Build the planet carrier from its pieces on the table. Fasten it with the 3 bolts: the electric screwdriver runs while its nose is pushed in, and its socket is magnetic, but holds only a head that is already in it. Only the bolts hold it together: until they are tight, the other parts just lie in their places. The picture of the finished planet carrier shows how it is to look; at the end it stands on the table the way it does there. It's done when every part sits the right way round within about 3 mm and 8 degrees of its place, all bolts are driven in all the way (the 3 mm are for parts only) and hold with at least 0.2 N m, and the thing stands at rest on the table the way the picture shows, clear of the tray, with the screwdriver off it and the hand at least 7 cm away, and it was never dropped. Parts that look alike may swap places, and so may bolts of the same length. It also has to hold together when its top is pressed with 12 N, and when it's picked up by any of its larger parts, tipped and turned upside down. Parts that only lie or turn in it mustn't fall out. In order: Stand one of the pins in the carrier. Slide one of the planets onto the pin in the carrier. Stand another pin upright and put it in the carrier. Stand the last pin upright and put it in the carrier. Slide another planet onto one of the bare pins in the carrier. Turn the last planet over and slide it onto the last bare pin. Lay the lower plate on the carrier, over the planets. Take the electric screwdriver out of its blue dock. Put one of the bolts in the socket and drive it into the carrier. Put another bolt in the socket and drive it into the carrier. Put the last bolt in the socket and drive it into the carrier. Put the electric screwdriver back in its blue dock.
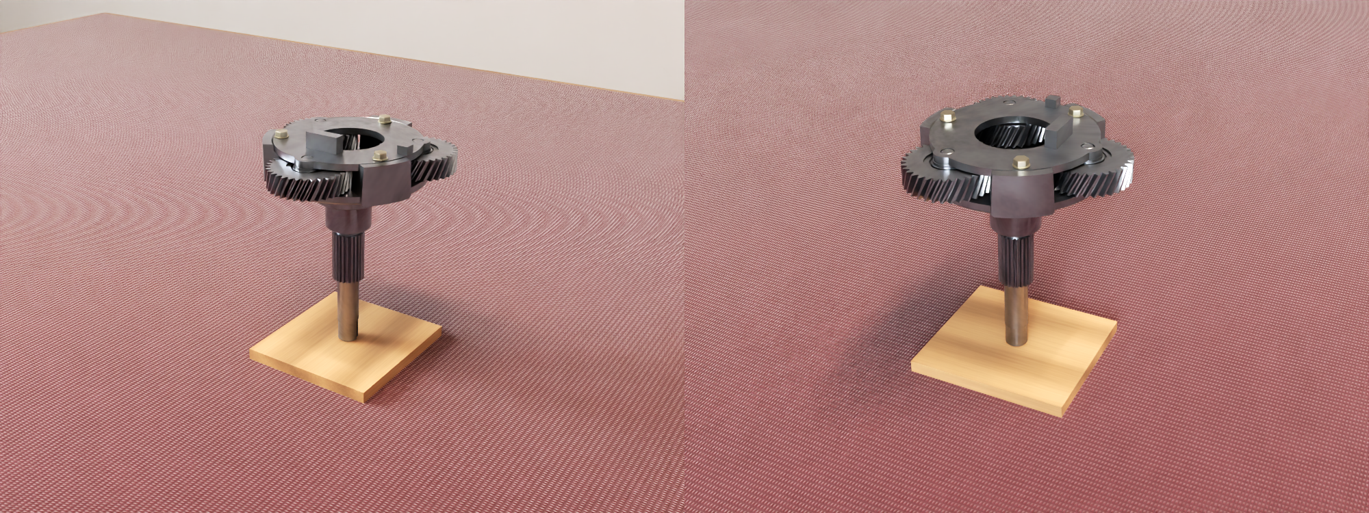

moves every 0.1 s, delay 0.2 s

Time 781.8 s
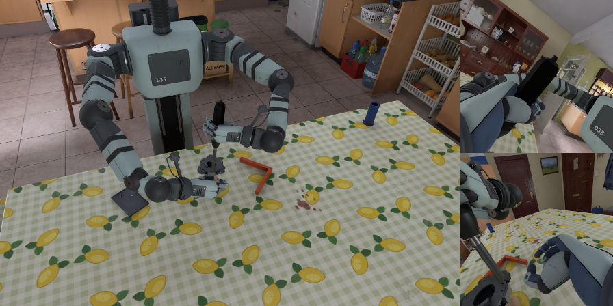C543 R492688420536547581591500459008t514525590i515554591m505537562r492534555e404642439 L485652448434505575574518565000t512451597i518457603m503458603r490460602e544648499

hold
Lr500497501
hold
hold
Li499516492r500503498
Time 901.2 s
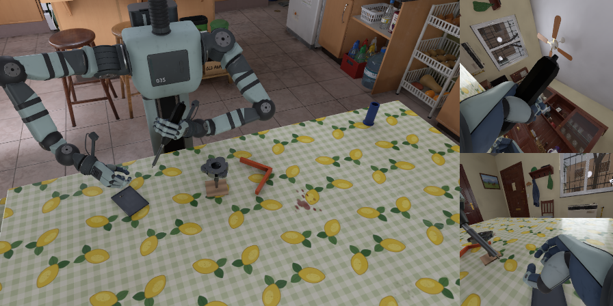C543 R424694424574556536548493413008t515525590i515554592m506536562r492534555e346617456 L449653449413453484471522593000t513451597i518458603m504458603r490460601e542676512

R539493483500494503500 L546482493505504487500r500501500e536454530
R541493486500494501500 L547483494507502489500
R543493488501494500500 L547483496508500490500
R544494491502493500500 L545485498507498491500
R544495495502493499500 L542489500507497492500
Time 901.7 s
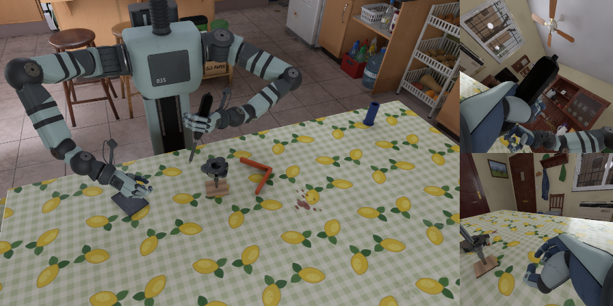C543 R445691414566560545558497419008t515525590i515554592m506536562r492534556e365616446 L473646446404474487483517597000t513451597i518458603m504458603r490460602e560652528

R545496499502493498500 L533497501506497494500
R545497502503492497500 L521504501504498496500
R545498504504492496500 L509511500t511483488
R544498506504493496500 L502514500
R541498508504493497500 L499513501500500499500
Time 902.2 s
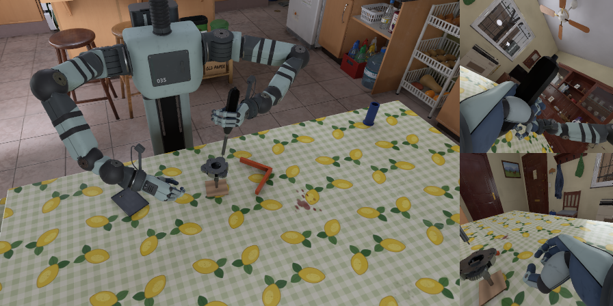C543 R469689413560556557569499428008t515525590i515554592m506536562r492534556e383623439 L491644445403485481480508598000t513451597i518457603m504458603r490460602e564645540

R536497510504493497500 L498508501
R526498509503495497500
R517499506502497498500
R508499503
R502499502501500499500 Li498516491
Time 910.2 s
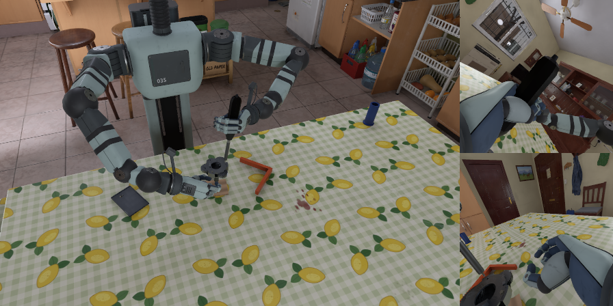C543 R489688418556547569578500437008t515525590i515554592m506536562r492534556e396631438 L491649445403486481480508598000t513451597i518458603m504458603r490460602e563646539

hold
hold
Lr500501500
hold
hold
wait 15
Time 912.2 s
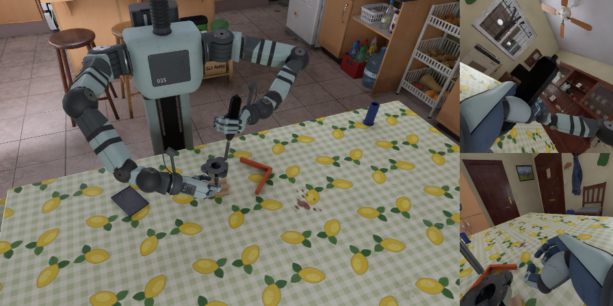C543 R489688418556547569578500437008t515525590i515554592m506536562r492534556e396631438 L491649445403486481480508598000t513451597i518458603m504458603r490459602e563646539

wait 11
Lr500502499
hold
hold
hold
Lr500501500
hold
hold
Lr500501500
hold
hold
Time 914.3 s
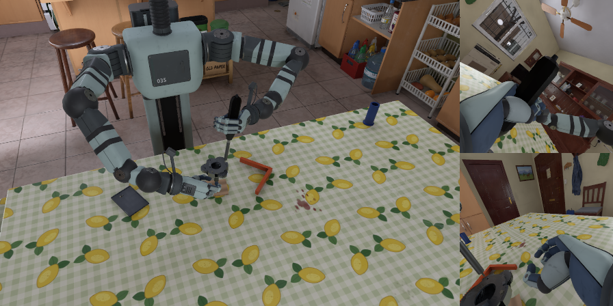C543 R489688418556547569578500437008t515525590i515554592m506536562r492534556e396631438 L491649445403486481480508598000t513451597i518458603m504458603r489459602e563646539

Lr500500499
Lt513483488
Lr501501499
Lr501504499
Lr501503499
hold
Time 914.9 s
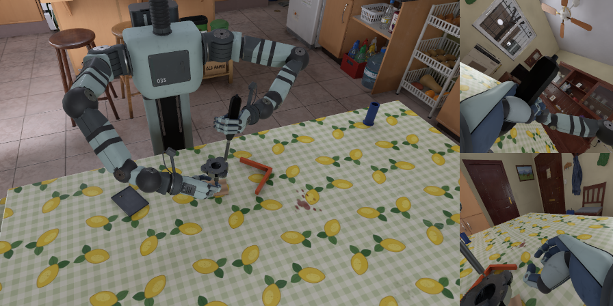C543 R489688418556547569578500437008t515525590i515554592m506536562r492534556e396631438 L491649445403486481480508598000t513451597i518458603m504458603r490459602e563646539

Lr500501500
Lr500501500
Lt513482487
Lr500501500
hold
L499499501
L499501501r500501499
L499502500
L499503500
L499503500r501502499
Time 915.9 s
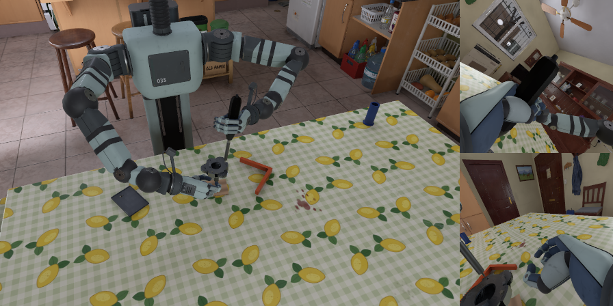C543 R489688418556547569578500437008t515525590i515554592m506536562r492534556e396631438 L491650445403486481480508598000t513451597i518458603m504458603r489459602e563646539

L499502501
hold
L499500501
hold
L498500501
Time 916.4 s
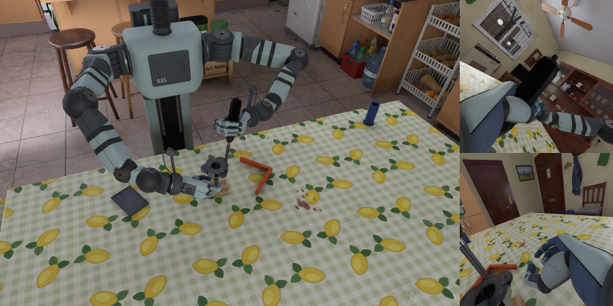C543 R489688418556547569578500437008t515525590i515554592m506536562r492534556e396631438 L491651445403486481480508598000t513451597i518458603m504458603r490460601e563647538

hold
hold
L499499501
L499500501
hold
Lr500501500
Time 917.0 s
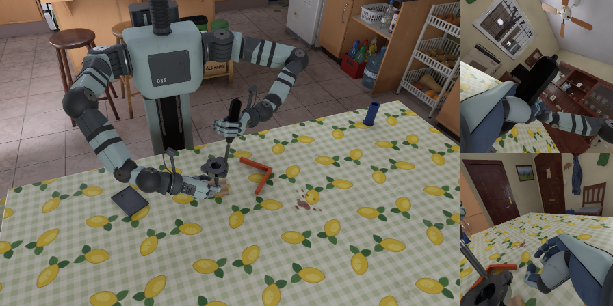C543 R489688418556547569578500437008t515525590i515554592m506536562r492534556e396631438 L491652445403486481480508598000t513451597i518458603m504458603r490460601e563647538

hold
hold
Lr500502499
hold
hold
hold
Lr500501500
hold
hold
Lr500501500
hold
hold
Lr500501500
hold
hold
Lr501500499
hold
Lr501502499
Lr500503499
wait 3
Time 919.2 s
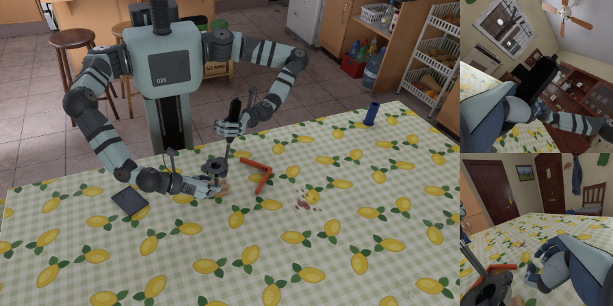C543 R489688418556547569578500437008t515525590i515554592m506536562r492534556e396631438 L491652445403486481480508598000t513451597i518458603m504458603r490460601e563647538

L498498501
hold
hold
hold
hold
L499499501
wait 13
Lr501501500
hold
hold
Lr500502499
hold
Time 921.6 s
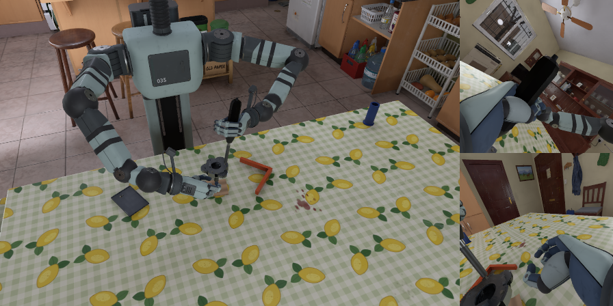C543 R489688418556547569578500437008t515525590i515554592m506536562r492534556e396631438 L491652445403486481480508598000t513451597i518458603m504458603r490460602e563647538

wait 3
Lr500501500
L499499501
L500499502
Lr500501500
L500499502
L500498502r500501500
L500498502
L500499502r501500500
hold
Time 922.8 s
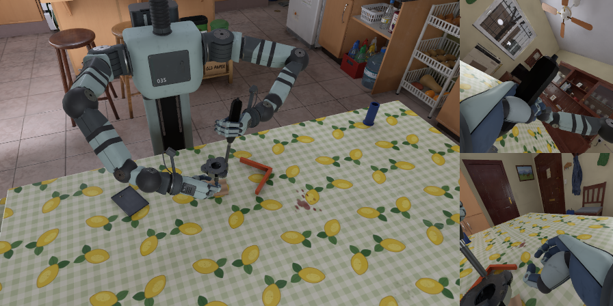C543 R489688418556547569578500437008t515525590i515554592m506536562r492534556e396631438 L492652445403486481480508598000t513451597i518458603m504458603r489459602e563647539

L500500502r501501499
L500499502r500504498
L500499502r500505498
L498499500501500498500r500504498
L494500497503500496500r501501499
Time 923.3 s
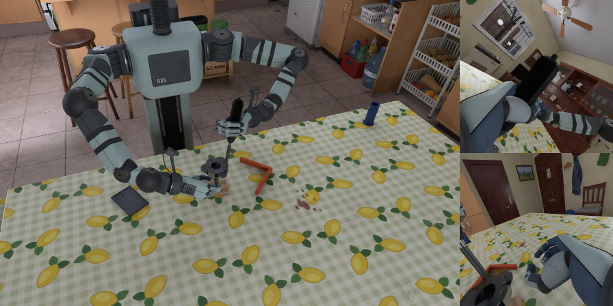C543 R489688418556547569578500437008t515525590i515554592m506536562r492534556e396631438 L492653446403485481480508598000t513451597i518458603m504458603r490459602e563647540

L491500495504500495500r501500500
L489500494505500494500r500501500
L489500494504500493500
L490500495504500493500r500502499
L490501495504499494500
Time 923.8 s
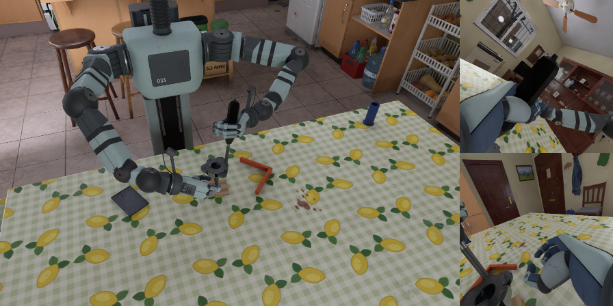C543 R489688418556547569578500437008t515525590i515554592m506536562r492534556e396631438 L489654443402493481481504598000t513451597i518458603m504458603r490459602e563645537

L490501494504499494500
L492501496503500495500
L496500498
L498500501501500499500
hold
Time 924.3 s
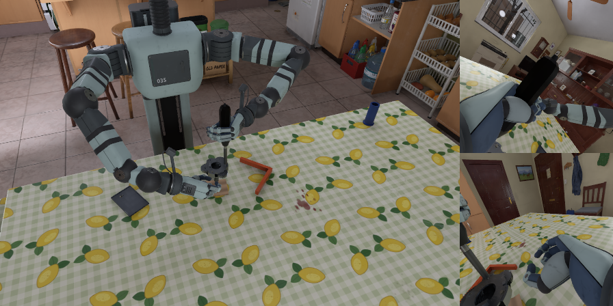C543 R489688418556547569578500437008t515525590i515554592m506536562r492534556e396631438 L485655440402503480480500598000t513451597i518458603m504458603r490460601e563643533

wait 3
Lr500501500
hold
Le496465485
hold
hold
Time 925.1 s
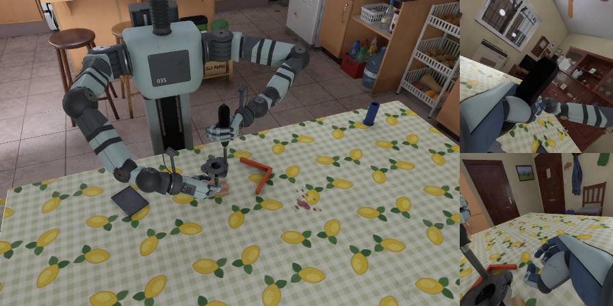C543 R489688418556547569578500437008t515525590i515554592m506536562r492534556e397631438 L485655440402503480480499598000t513451597i518458603m504458603r489460602e562638532

L500503501
hold
hold
hold
hold
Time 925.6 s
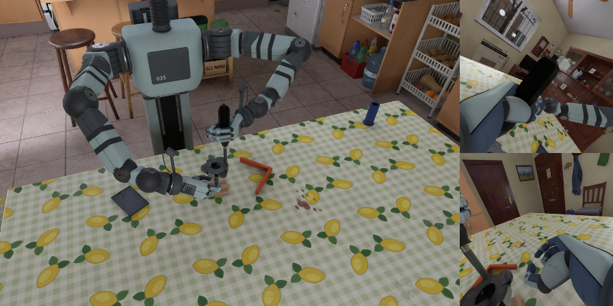C543 R489688418556547569578500437008t515525590i515554592m506536562r492534556e397631438 L485655440402503480480499598000t513451597i518458603m504458603r489460602e562634530

hold
L499499501
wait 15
L499500501
L499502501
L499504501
L499505501
L499505501
L499505500
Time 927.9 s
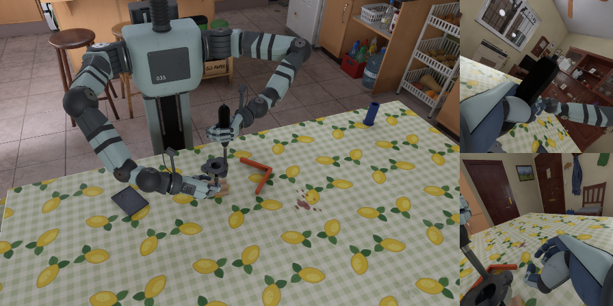C543 R489688418556547569578500437008t515525590i515554592m506536562r492534556e397631438 L485656440402503480480499598000t513451597i518458603m504458603r489460602e562634530

hold
L500505501
L500505501
L499505501
L499505501
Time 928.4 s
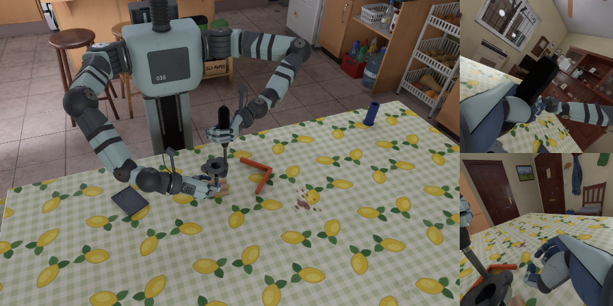C543 R489688418556547569578500437008t515525590i515554592m506536562r492534556e397631438 L485657440402504480480500598000t513451597i518458603m504458603r489460601e562634530

hold
L500506501
hold
hold
hold
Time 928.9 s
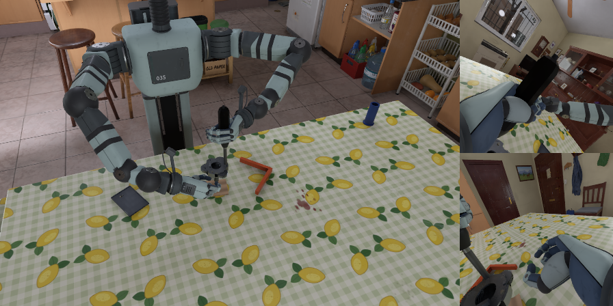C543 R489688418556547569578500437008t515525590i515554592m506536562r492534556e397631438 L485657440402504480480500598000t513451597i518458603m504458603r489460601e562634530

L499506500
hold
hold
L500506501
hold
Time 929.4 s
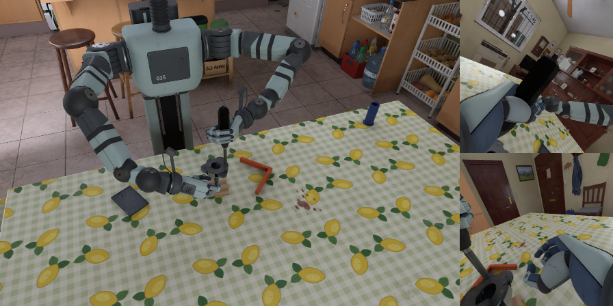C543 R489688418556547569578500437008t515525590i515554592m506536562r492534556e397631438 L485657440402505480480500598000t513451597i518458603m504458603r489460601e562634529

hold
hold
hold
L500506501
hold
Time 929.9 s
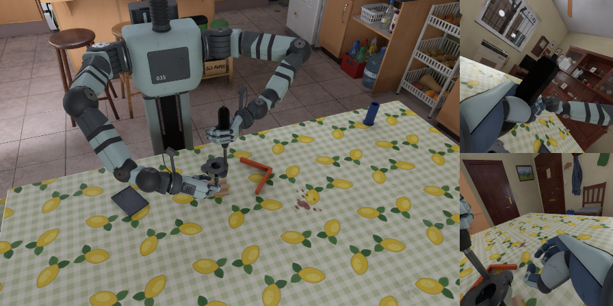C543 R489688418556547569578500437008t515525590i515554592m506536562r492534556e397631438 L485657440402505480480500598000t513451597i518458603m504458603r489460601e562634529

hold
L499506501
hold
hold
hold
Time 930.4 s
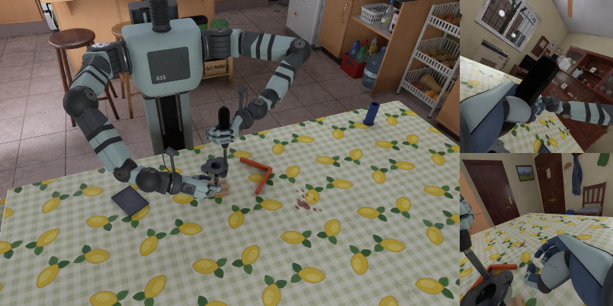C543 R489688418556547569578500437008t515525590i515554592m506536562r492534556e397631438 L485657440402504480480500598000t513451597i518458603m504458603r489460601e562634529

L500506501
hold
hold
L499506501
L499506501
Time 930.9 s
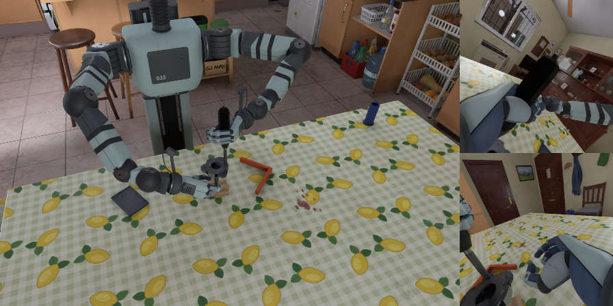C543 R489688418556547569578500437008t515525590i515554592m506536562r492534556e397631438 L485657440402504480480500598000t513451597i518458603m504458603r489460601e562634529

Lr501500500
hold
Lr500501500
L500507501
hold
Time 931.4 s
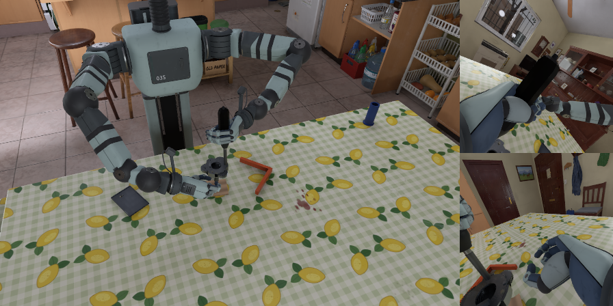C543 R489688418556547569578500437008t515525590i515554592m506536562r492534556e397631438 L485658440402505480480500598000t513451597i518458603m504458603r490459602e562634529

hold
L500506500r500501500
hold
hold
Lr501500500
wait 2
Lr500503499
Lr500503498e487462471
Lt513484489i498516492r500502499
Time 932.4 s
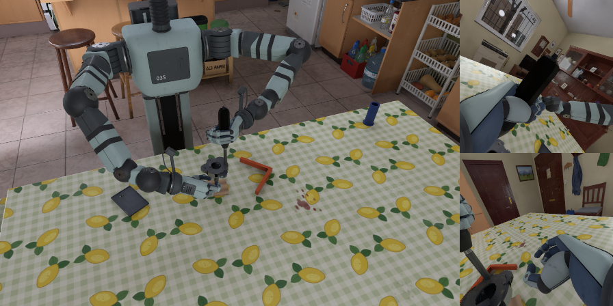C543 R489688418556547569578500437008t515525590i515554592m506536562r492534556e397631438 L485658440402505480480500598000t513451597i518458603m504458603r490459603e562634529

L502505501t512487492i498513493m500503498r500500499
L501504501t511490494i498512494
L501502502t510492496i498511495m500502499
L501499501t509493497m500501500r500500501
L499498501t508494498r500499501
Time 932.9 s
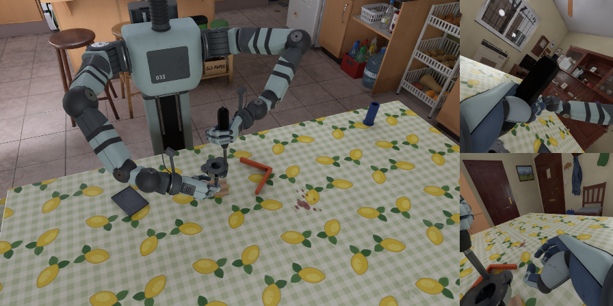C543 R489688418556547569578500437008t515525590i515554592m506536562r492534556e397631438 L485658440402505480480499598000t514451597i520458603m504458603r490459601e559623523

L498497501t508494498i497510496
L498495501t509495498i498509497r500502499
L499491501t509495498i498508497
L499483502
L499477502i498509496m500500499
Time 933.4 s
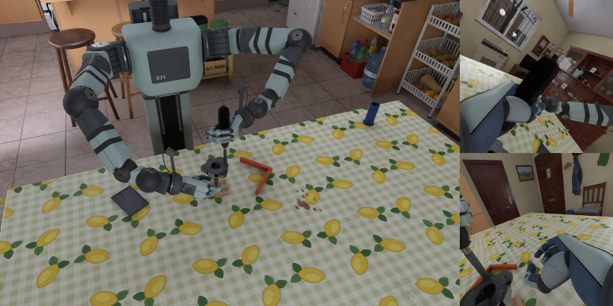C543 R489688418556547569578500437008t515525590i515554592m506536562r492534556e397631438 L485656440402504480480498598000t513452598i519456604m504458603r489458602e559622524

L499479501t509495498r500501500
L499484501i499508497
L499491501
Lr501501500
hold
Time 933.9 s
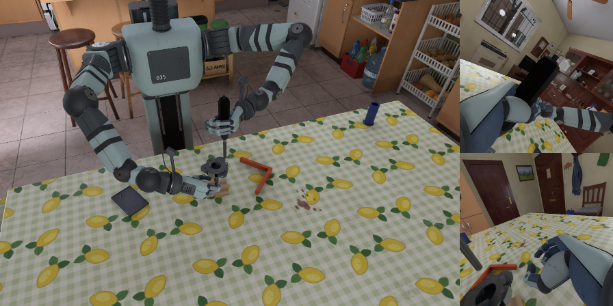C543 R489688418556547569578500437008t515525590i515554592m506536562r492534556e397631438 L485647440402503480480499598000t512452598i518457604m504458603r489458602e559618527

hold
hold
hold
Lr500502499
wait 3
L499498501i498509496r500501500
hold
hold
L499499501t509496499i498508497
hold
Li498507497
hold
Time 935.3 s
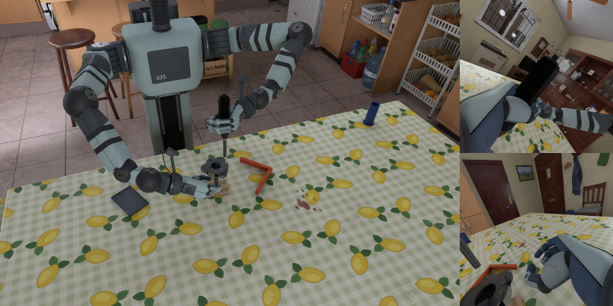C543 R489688418556547569578500437008t515525590i515554592m506536562r492534556e397631438 L485647440402503480480499598000t512453598i518456604m503458603r489458603e559618527

hold
hold
hold
hold
hold
hold
hold
hold
hold
hold
hold
hold
hold
hold
hold
hold
Lt509495498
hold
hold
hold
Li499507498
hold
hold
Li499508497
hold
Lt509496499
hold
hold
hold
hold
hold
hold
hold
hold
hold
hold
hold
hold
hold
hold
hold
hold
hold
hold
hold
hold
Lr500501500
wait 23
Lt509496499
hold
hold
hold
hold
hold
hold
hold
hold
hold
hold
hold
hold
hold
Lr501502499
hold
hold
Lr500502499
hold
hold
hold
Lr500501500
hold
hold
hold
Lr500501499
hold
hold
hold
hold
hold
hold
hold
hold
hold
hold
hold
hold
hold
hold
hold
hold
hold
hold
B499499500
Li499508496 B493492500
B484481500
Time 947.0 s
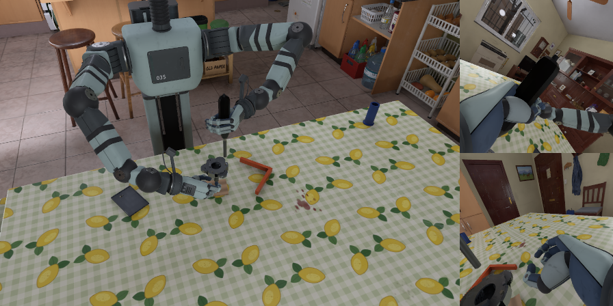C543 R489688418556547569578500437008t515525590i515554592m506536562r492534556e397631438 L485647440402503480480499598000t512453598i517456604m503458603r489458602e559618527

Li499508497 B475469500
B468462499
B465460499
B468463500
B475470500
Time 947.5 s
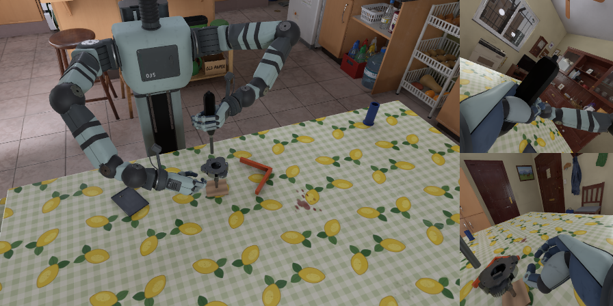C543 R472688424556547569578500437008t515525590i515554592m506536562r492534556e376630445 L467647446402503481481499598000t512453598i518456604m503458603r489458602e539618534

Lr500500501 B485482500
hold
hold
hold
hold
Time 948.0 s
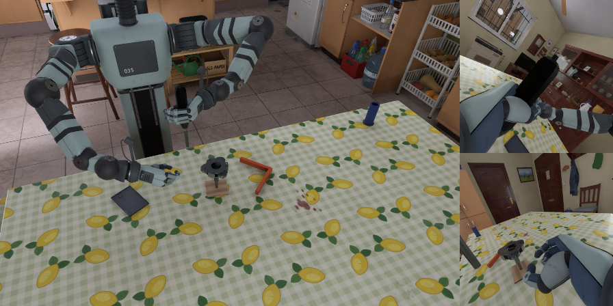C543 R458688428556546569577500437008t515525590i515554592m506536562r492534556e367631449 L454647451402503481480499598000t512453598i518456604m503458603r489457603e529618538

hold
hold
hold
hold
Lr501501499
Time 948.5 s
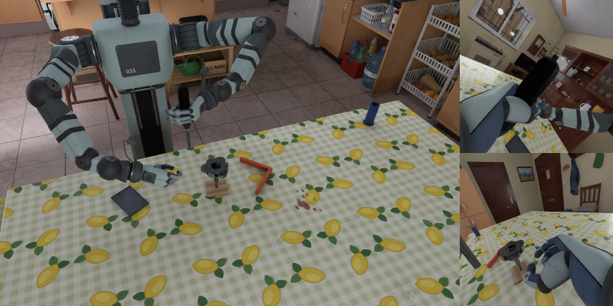C543 R459688429556547569578500437008t515525590i515554592m506536562r492534556e367631449 L454647451402503481481499598000t512453598i518456604m503458603r489457603e529618538

hold
Lr501502499
hold
hold
hold
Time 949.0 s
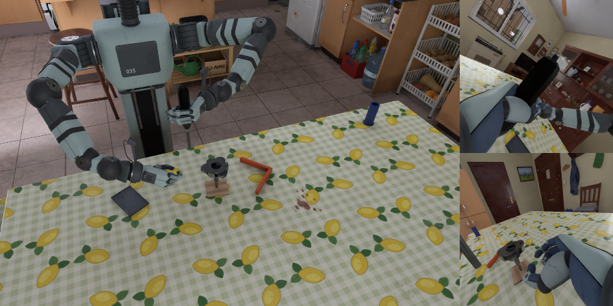C543 R459688429556547569578500437008t515525590i515554592m506536562r492534556e367631449 L455647451402503481481499598000t512453598i518456604m503458603r490458603e529618538

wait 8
R498499502498498500500
R496500504496495501500
R494501507492491502500
R492502509487486503500
R490502510484482504500
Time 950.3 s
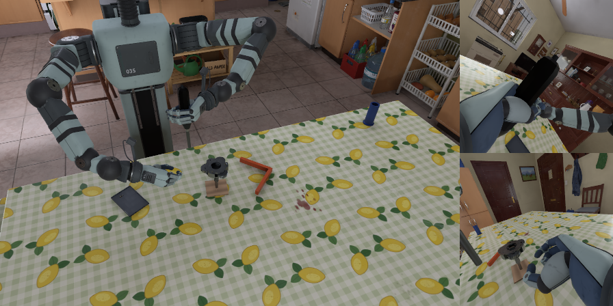C543 R458689429552550569581498441008t515525590i515554592m506536562r492534556e368630449 L455647451402503481481499598000t512453598i518456604m503458603r490458602e529618538

R488504511483480504500
R487504511483478503500i500499500
R486504511483477502500
R485503509483477502500t500502499i500498499
R484504509484476502500t500501500i500499500
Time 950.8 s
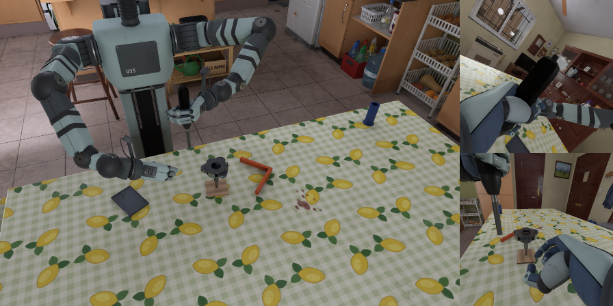C543 R452692434524573564596490474007t515525590i515554592m506536562r492534556e373625450 L455647451402503481481499598000t512453598i518456604m503458603r490458602e529618538

R483504508486476501500
R483504508487475500500t500499501
R482504507487475500500i500501500
R482504507487475500500t499500500i500500501
R483505506489474500500i500500501
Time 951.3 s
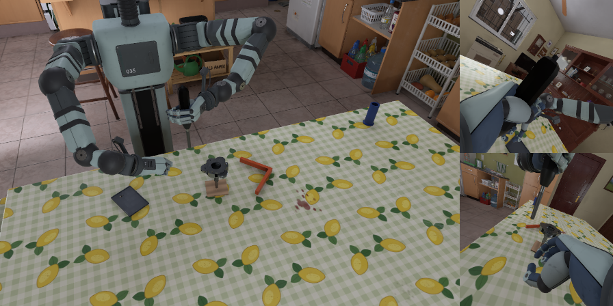C543 R442695437498589546597491522006t515526590i515553591m506536562r492534556e379623452 L455647451402503481481499598000t512453598i518456604m503458603r490458602e529618538

R483506505490473500500i500499500
R482506504491473499500
R482505503492473499500
R482505503493473499500
R482505502494473499500 Lr500501500
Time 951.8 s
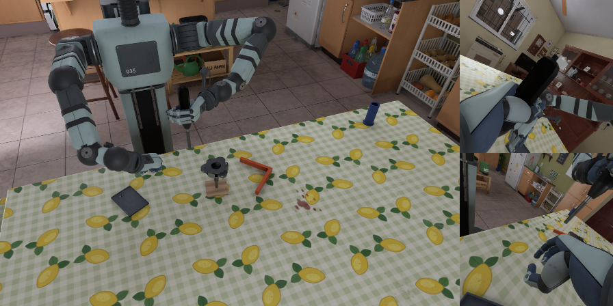C543 R433698438483596523575498566006t514526590i515552592m506536562r492534556e385624453 L455647451402502481481499598000t512453598i518456604m503458603r490458602e529618538

R482505501495472499500i500498499
R483505501496472499500t501503499i501496498m500500499r500500499
R484506501497472499500t501507497i501493497m500500497r500500497
R484506500498472500500t500500501i500501501m500500501r500499500 Li499508497
R484506500499472500500t500498501r500500501
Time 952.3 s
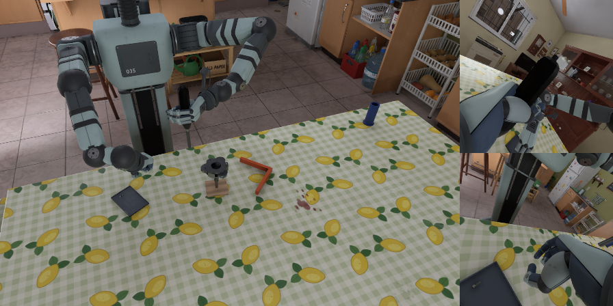C543 R424701437478598503533504594003t515527590i515550590m506536562r492534555e389628455 L455647451402503481481499598000t512453598i518456604m503458603r489458603e529618538

R484506499500472500500e508507503
R485506499502473500500
R486506498503473501500e509506504
R487506498503473502500
R487505498504473502500e512506506
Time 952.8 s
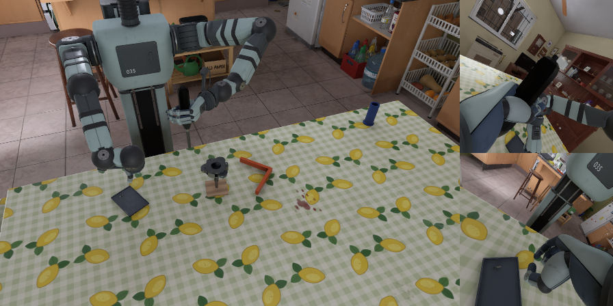C543 R417705435480598493482503598005t515527590i515552592m506536563r492534555e394631457 L455647451402502481481499598000t512453598i518456604m503458603r489458603e529618538

R489507498505475502500 Le499500497
R490508497504477502500e510510506
R492512498503482502500
R494518500502489501500
R496516500501495500500
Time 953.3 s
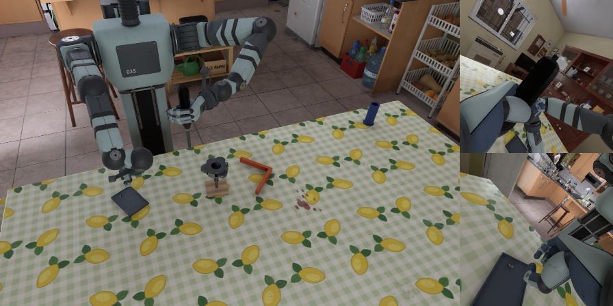C543 R412709433480598491439495579005t515527590i515552592m506536563r492534555e399636460 L455647451402502481481499598000t512453598i518456604m503458603r489458603e529618538

R498512501
R498507502
R498502502500500500500
hold
hold
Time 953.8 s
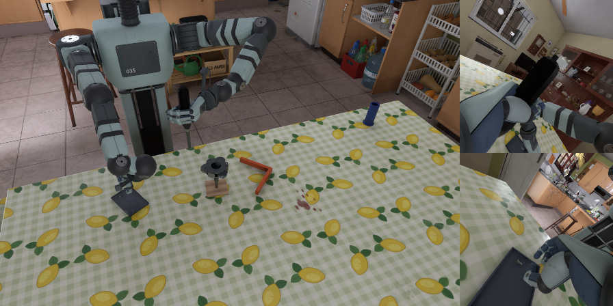C543 R411716433480598491434493575005t515527590i515552592m506536563r492534555e399642460 L455647451402503481481499598000t512453598i518456604m503458603r489458603e529618538

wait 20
Lr500502499
hold
hold
Lr500501500
hold
hold
Lr500501499
hold
hold
hold
hold
R498500501500499500500
R497501500500497500500
R497502499500496500500
R497503499500495500500
